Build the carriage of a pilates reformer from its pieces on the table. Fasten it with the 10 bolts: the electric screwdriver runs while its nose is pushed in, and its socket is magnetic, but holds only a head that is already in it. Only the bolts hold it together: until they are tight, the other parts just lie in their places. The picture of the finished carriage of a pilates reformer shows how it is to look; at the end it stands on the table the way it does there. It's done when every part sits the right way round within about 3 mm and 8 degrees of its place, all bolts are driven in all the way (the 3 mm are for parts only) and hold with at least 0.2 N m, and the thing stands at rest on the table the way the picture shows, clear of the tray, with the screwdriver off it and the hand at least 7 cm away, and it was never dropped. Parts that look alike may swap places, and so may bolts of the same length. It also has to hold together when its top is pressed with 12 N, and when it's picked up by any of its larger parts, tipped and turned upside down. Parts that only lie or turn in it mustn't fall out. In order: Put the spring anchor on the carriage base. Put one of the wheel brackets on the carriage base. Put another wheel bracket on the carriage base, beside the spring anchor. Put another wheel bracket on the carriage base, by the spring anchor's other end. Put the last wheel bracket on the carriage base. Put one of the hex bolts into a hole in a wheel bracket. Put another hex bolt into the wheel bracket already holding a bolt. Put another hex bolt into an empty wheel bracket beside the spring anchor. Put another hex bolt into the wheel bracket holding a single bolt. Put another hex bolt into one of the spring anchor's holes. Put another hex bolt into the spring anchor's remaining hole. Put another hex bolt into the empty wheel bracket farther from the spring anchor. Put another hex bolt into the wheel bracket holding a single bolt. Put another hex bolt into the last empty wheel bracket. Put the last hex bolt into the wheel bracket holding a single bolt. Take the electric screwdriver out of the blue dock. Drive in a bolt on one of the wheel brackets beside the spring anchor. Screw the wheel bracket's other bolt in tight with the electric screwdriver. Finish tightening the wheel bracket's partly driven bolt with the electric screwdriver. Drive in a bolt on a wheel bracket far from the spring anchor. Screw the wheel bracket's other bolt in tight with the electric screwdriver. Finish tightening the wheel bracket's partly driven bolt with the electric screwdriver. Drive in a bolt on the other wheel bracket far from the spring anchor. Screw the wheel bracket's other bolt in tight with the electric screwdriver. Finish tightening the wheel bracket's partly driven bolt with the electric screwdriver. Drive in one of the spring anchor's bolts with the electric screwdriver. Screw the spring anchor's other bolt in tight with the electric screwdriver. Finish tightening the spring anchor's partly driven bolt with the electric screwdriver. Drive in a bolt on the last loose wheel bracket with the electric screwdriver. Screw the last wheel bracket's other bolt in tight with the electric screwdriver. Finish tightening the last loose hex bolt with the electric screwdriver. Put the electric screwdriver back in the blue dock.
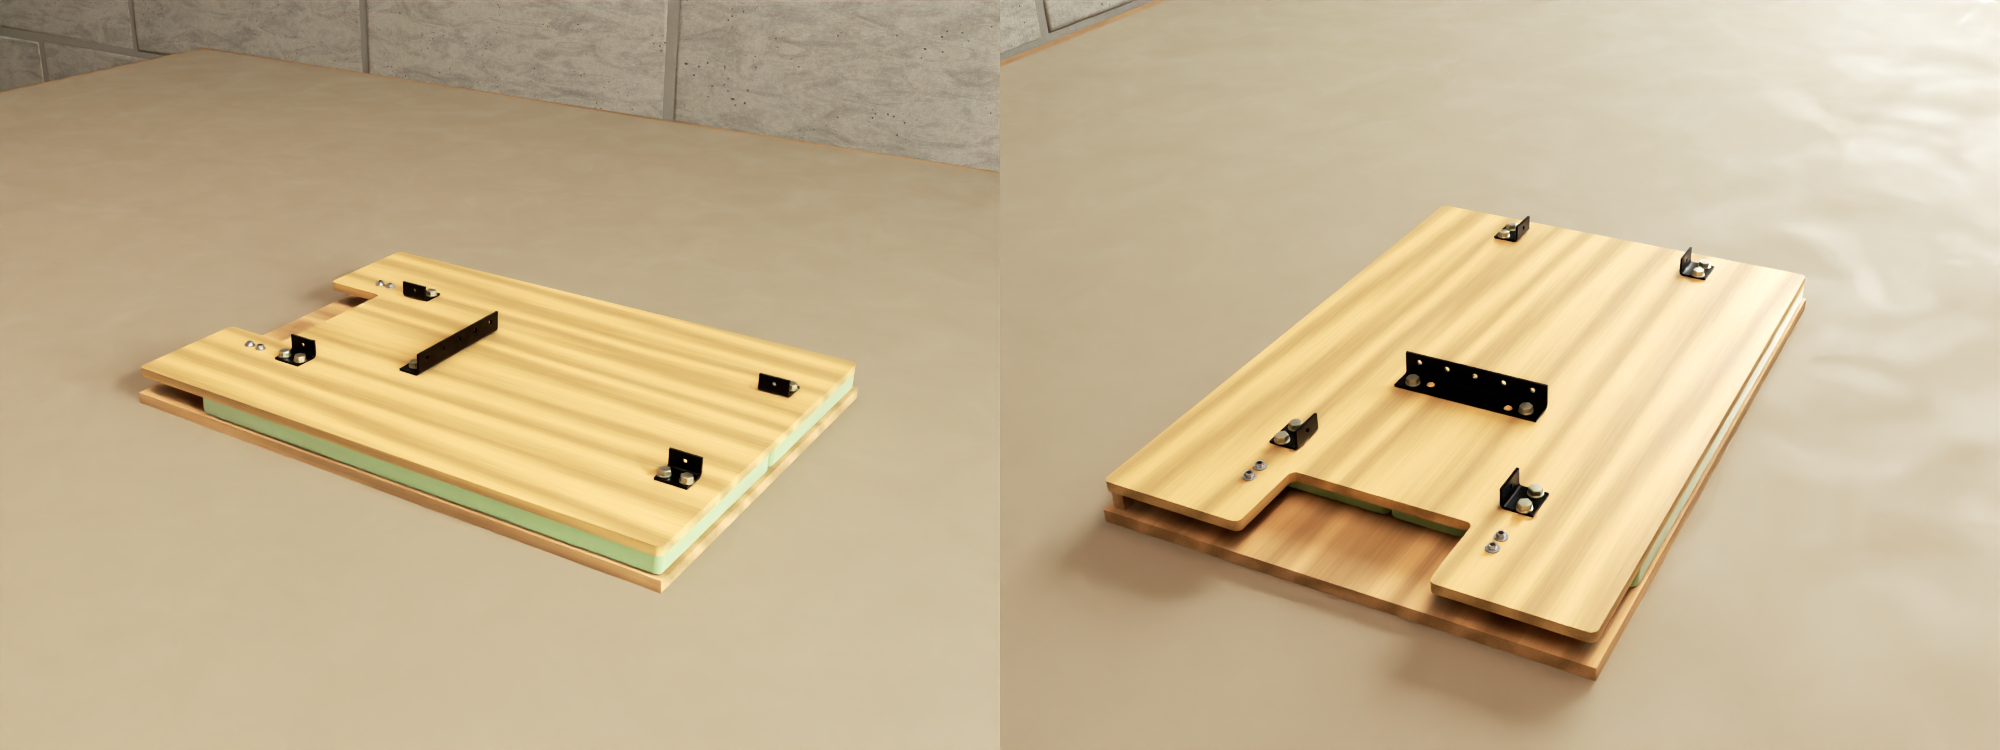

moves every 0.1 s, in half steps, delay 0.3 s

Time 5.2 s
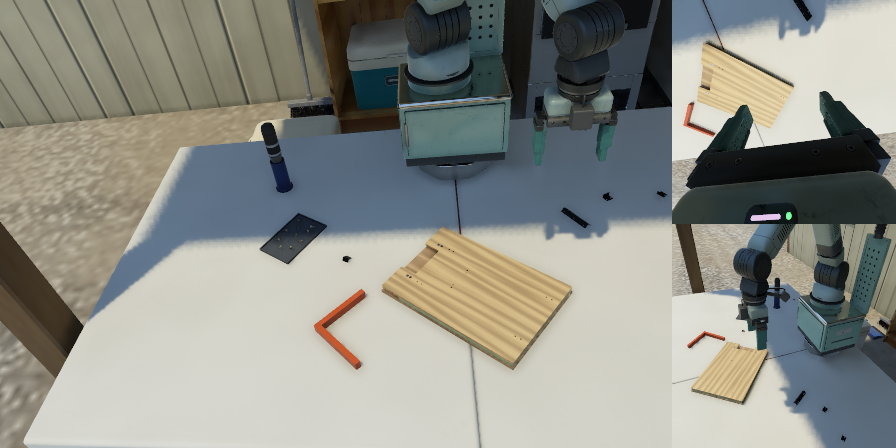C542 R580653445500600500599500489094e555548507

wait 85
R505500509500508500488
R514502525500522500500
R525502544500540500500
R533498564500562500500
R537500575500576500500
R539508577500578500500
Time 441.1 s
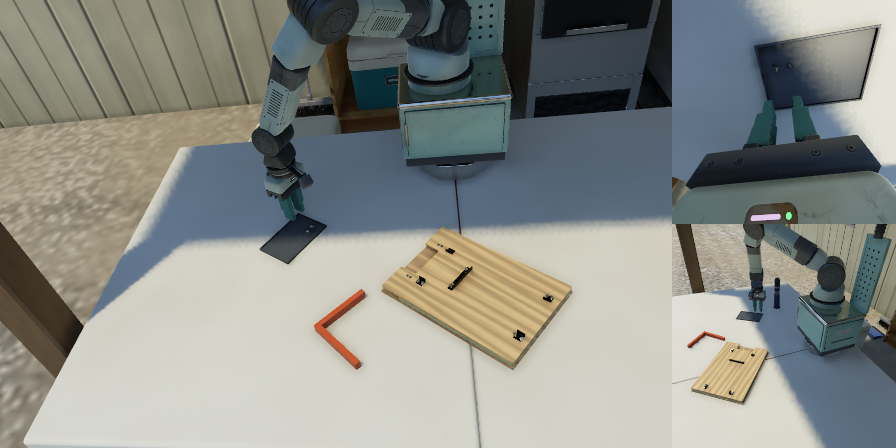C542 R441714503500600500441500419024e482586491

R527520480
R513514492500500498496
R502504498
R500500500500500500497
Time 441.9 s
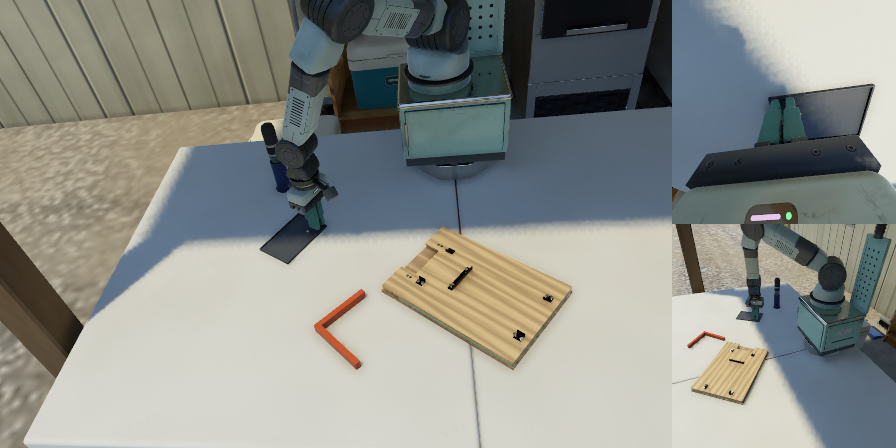C542 R454717494500600500441500419008e488585486

hold
R500504500
R500506502
R500506502
R500508500
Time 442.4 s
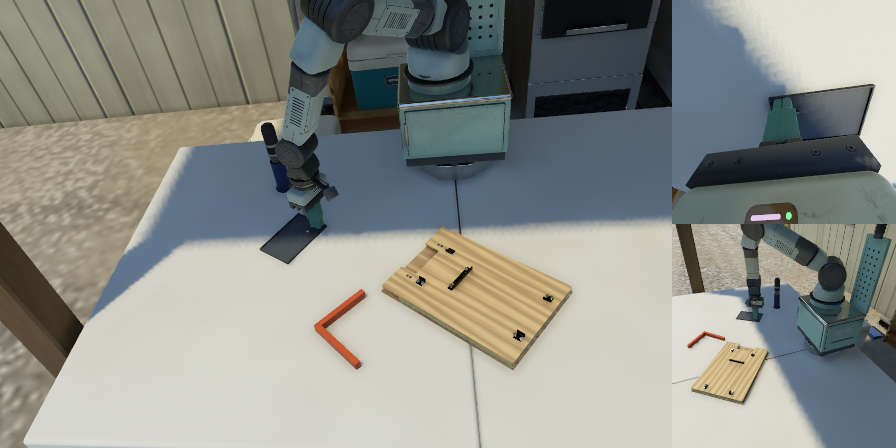C542 R454717494500600500441500419000e488585486

R500510500
R500510502
hold
R500504500
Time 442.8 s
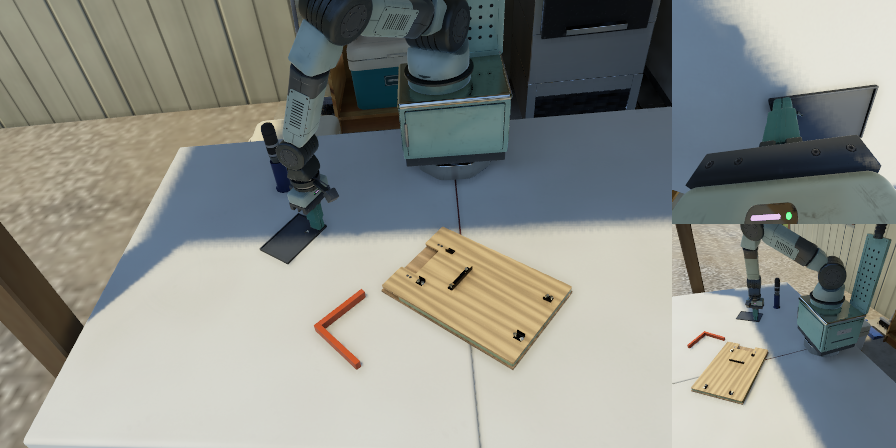C542 R454719494500600500441500419000e487586486

R496502501
R493502505
R493500505
R493500505
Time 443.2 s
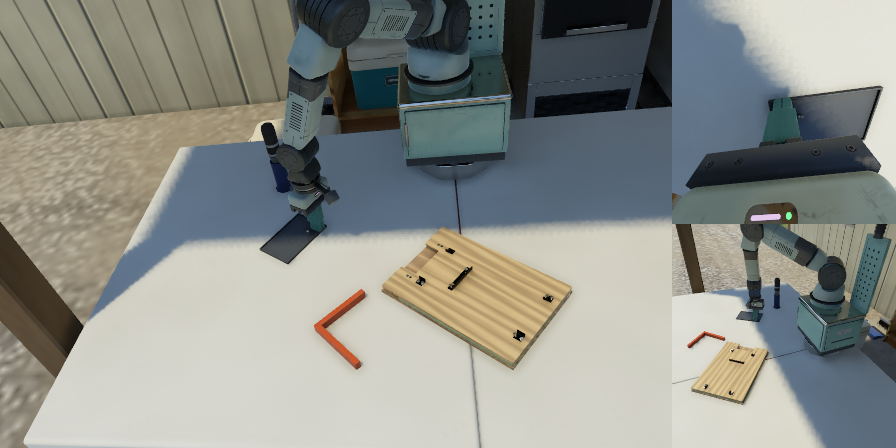C542 R454720494500600500441500419000e486587486

R493500505
R493502507
R491502507e498504500
R502500498
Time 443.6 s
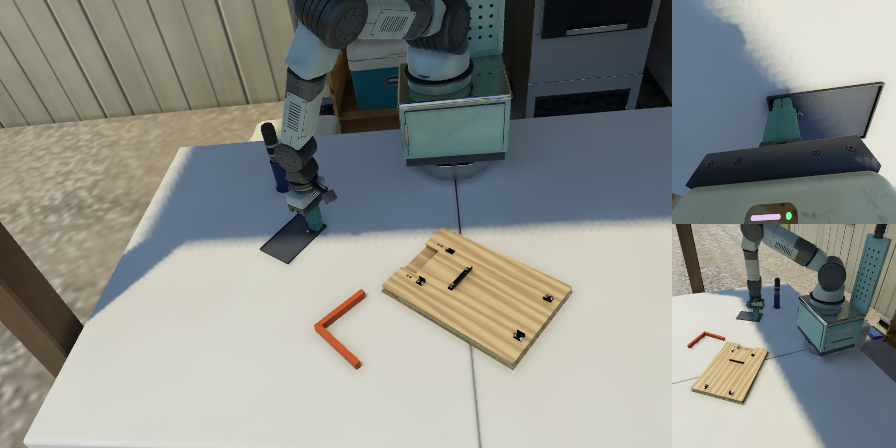C542 R452721495500600500441500419000e484587487

hold
hold
hold
hold
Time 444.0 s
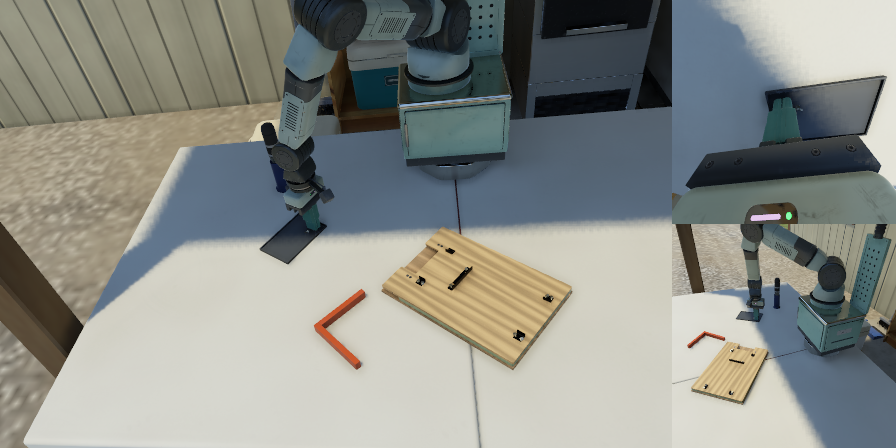C542 R451721496500600500441500419000e484588487

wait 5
R502494498
R502484498500500500528
R493474505
R479470515
R461480528
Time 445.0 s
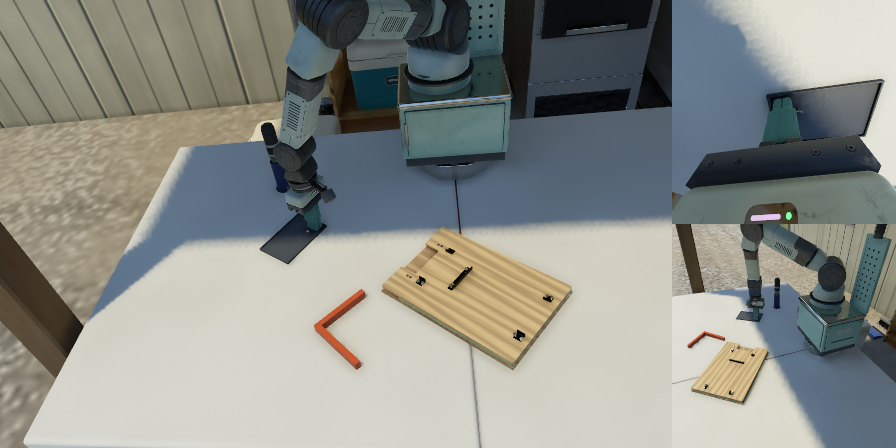C542 R452720495500600500441500419000e485587487

R448494536
R452502533
R464502525
R482500513
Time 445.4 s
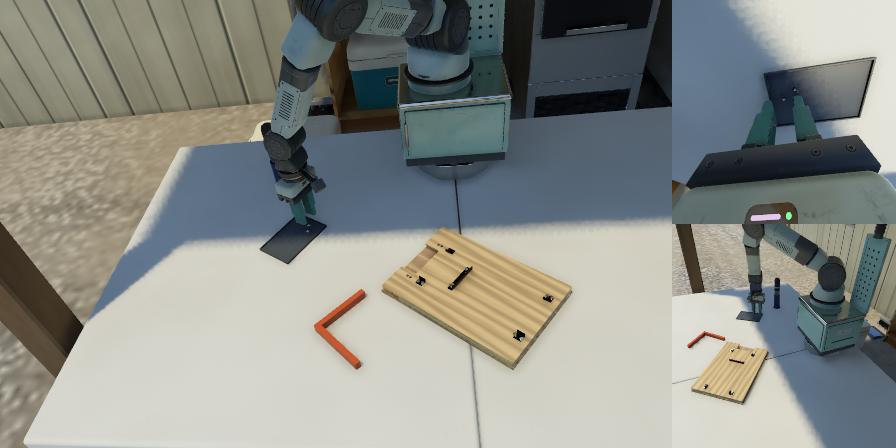C542 R446715500500600500441500419028e485584489

hold
hold
hold
hold
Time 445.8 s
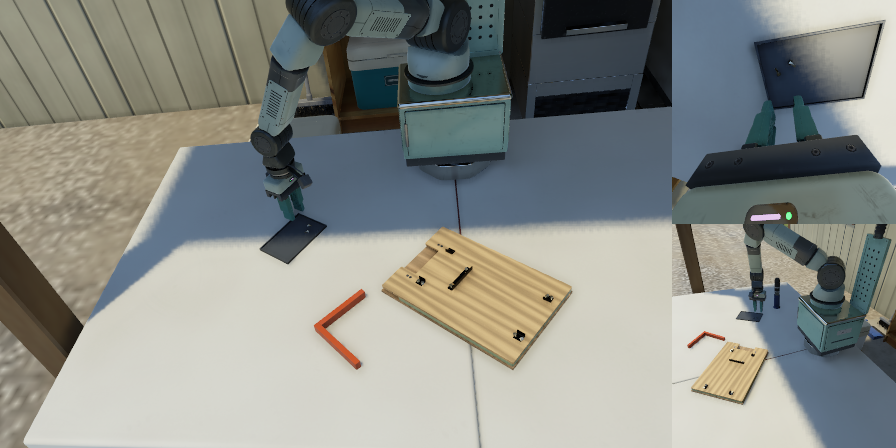C542 R439715504500600500441500419028e480587491

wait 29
R502500498500494500500
R510500487498480498500
R520498479497466495500
R524498473497454495500
R527500470499446494500
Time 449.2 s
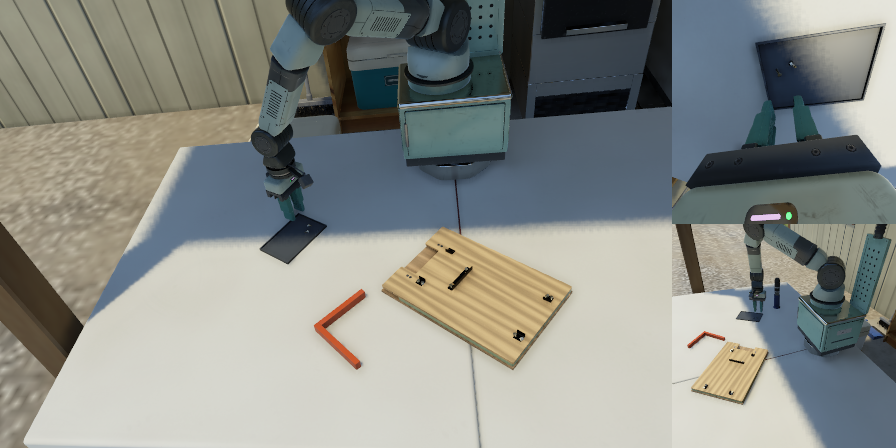C542 R440715503501600499447500415028e480586492

R527500470499444494500
R527500470499446494500
R524498477499458494500
R519498483499470496500
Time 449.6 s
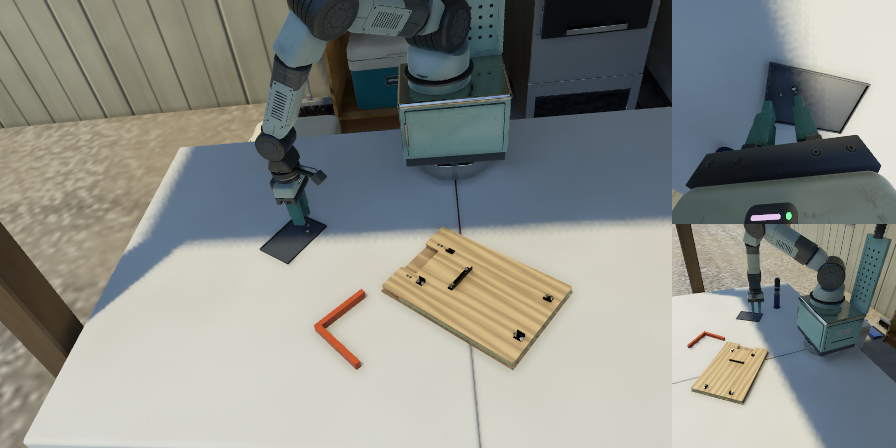C542 R445715497505600499477500403028e481585492

R510500489500486498500
hold
R500500500500500500500
hold
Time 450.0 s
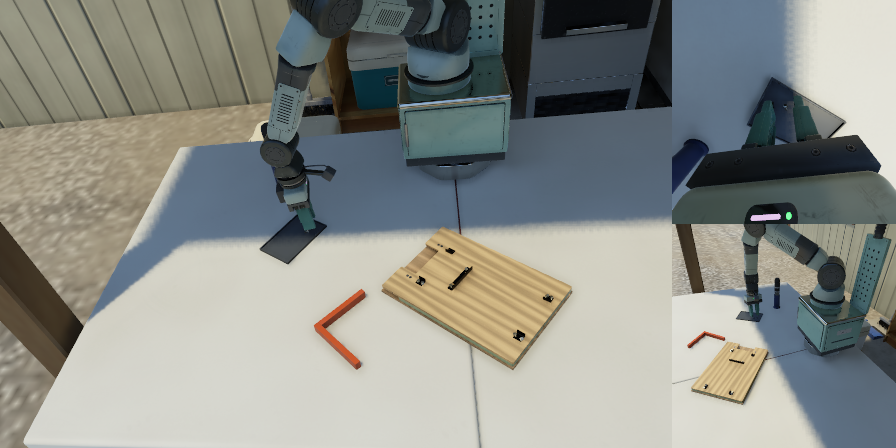C542 R450714493508600500506500400028e483584491

hold
hold
hold
hold
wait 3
